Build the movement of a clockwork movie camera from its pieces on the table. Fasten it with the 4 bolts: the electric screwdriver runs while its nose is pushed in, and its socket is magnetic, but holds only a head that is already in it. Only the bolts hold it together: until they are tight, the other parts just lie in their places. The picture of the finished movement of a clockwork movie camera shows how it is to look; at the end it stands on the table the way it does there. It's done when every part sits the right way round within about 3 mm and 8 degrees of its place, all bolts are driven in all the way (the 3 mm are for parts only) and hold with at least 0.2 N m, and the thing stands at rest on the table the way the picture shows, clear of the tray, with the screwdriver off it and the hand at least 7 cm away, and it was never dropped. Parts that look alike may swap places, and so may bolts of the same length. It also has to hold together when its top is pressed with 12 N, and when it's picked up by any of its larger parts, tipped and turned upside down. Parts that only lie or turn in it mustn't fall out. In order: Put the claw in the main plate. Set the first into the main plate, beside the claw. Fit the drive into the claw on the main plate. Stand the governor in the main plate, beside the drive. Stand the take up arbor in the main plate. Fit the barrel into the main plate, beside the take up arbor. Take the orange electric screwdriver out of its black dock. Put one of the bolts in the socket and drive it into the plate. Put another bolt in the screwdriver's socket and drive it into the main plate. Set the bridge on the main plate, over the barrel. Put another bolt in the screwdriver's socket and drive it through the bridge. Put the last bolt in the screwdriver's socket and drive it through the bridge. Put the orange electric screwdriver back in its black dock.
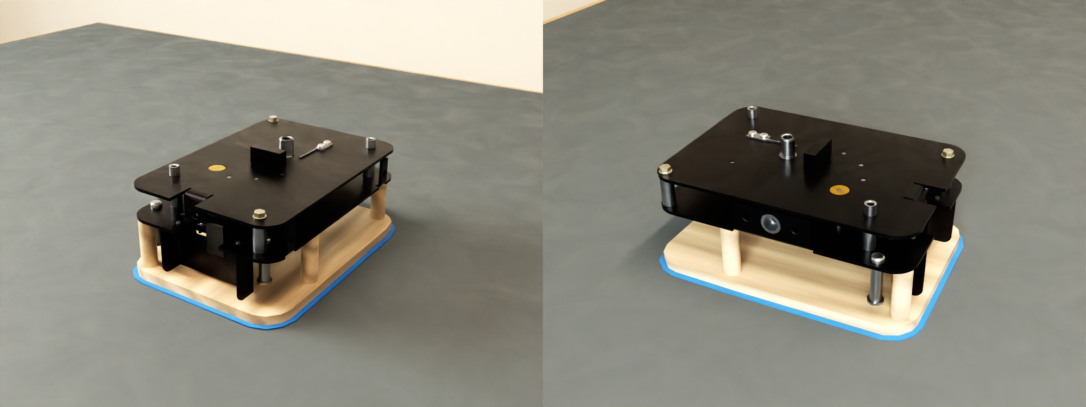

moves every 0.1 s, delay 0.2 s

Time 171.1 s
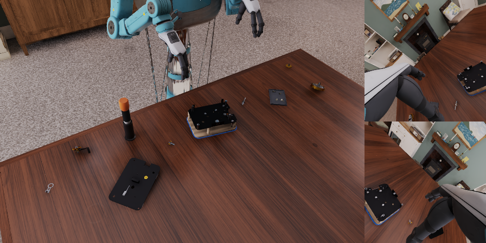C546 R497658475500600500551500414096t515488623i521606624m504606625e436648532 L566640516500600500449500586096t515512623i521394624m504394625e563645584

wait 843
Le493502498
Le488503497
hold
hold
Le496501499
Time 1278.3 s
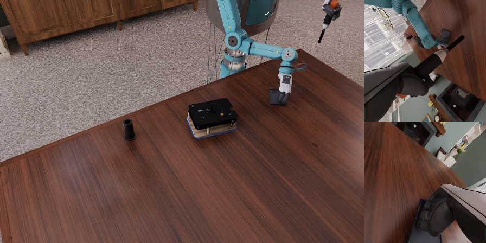C546 R625735514499600494473494404000t518536606i518558608m506544574e571690583 L677645554541527413591476535000t537435601i520466573m505466572e717644659

Rt500502500i501495500 Lt497494497i502488482
Ri500496500
Rt500502501
Rt500498500i499500500
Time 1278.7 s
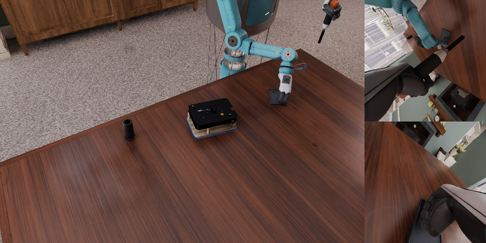C546 R625735514499600494473494404000t518537606i519553608m506544574e571690583 L677645554541527413591476535000t537435602i519466573m505466572e717644659

Rt500501499i500498499m500500499
Ri501497498m500500497
Rt501503498i501496498
Rt501503499m500500497
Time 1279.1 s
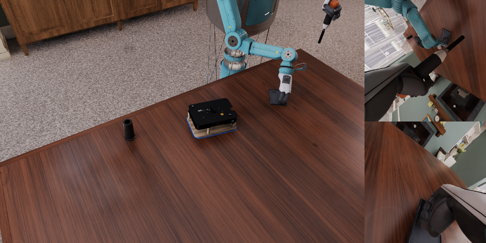C546 R625735514499600494473494404000t517537606i519552607m506544573e571690583 L677645554541527413591476535000t537435602i519466573m505466572e717644659

Rm500500497
Rm500500497
Rm500500497
Rt500503499m500500497
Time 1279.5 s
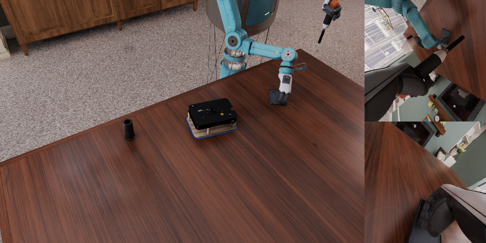C546 R625735514499600494473494404000t518537606i520551607m506544569e571690583 L677645554541527413591476535000t537435602i519466573m505466572e717644659

Rm500500497
Rm500500497 Lm502491481
Rm500500497 Lt496494497
Rm500501498
hold
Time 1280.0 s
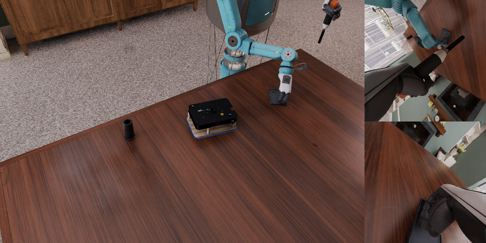C546 R625735514499600494473494404000t518538606i520551607m506544565e571690583 L677645554541527413591476535000t537435602i519466573m506466572e717644659

hold
Lm501491480
hold
hold
Lt497494496
hold
hold
hold
Lm500491480
hold
hold
Li503488482
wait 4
Lt498494497
Lm501491481
Ri500497499
hold
hold
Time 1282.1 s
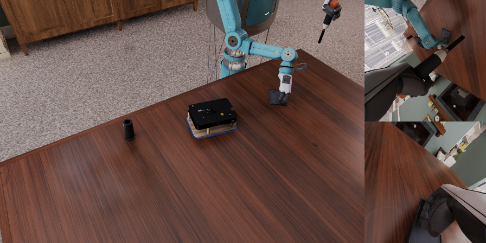C546 R625735514499600494473494404000t518538606i520551607m506545564e571690583 L677645554541527413591476535000t537435602i519466573m505466572e717644659

hold
R500499500t501504498
R500493500e497498495
R501486500e494497490
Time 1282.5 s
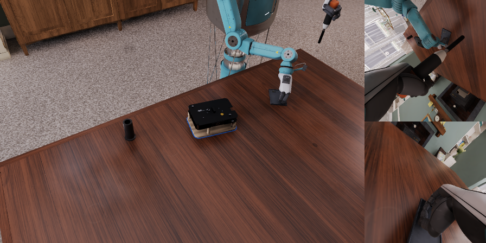C546 R625735514499600494473494404000t517537606i519551608m506545564e572690583 L677645554541527413591476535000t537435602i520466573m505466572e717644659

R501479502499498502500e492496487 Lt497494496
R500475504498496504500e492496487
R500480507496492507500
R501489508494489510500
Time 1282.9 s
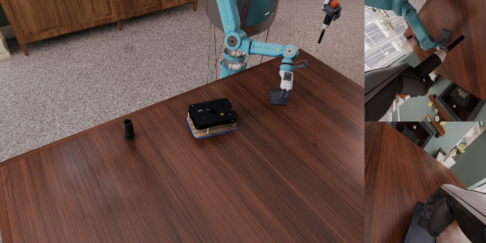C546 R625728514497600493475492403000t518538606i519551608m506545564e568688578 L677645554541527413591476535000t537435602i520466573m505466572e717644659

R501495509494488512500
R500496510494488512500
R500496510493488512500
R500497510493488512500 L499499500
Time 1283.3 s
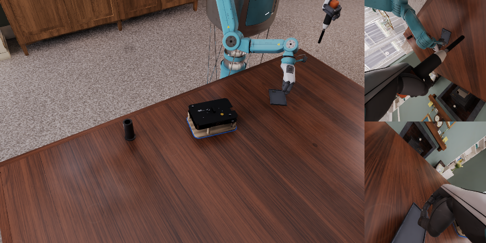C546 R625724517484597483493481402000t518538606i519551608m506545564e566689578 L677645554541527413591476535000t537435601i520466573m505466572e717644659

R501497510493488512500 L494500497501501501500
R501497510493488512500 L487501494501503501500
R500497509494488511500t501503499 L477502490500505501500m501491480
R500498509494488511500 L470503487500506501500
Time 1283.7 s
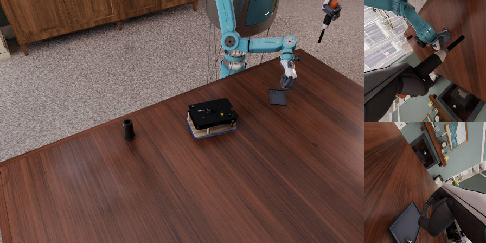C546 R624722521471590468515471405000t518538606i519551608m506545564e563689578 L675645553540528412591477534000t537435601i520466573m505466572e716645657

R500498510493488511500 L465503484501507501500
R500498510493488512500 L462503482501508501500
R500498510494488512500 L461503481501508501500
R499497510494488512500t500503498 L461503482501508501500
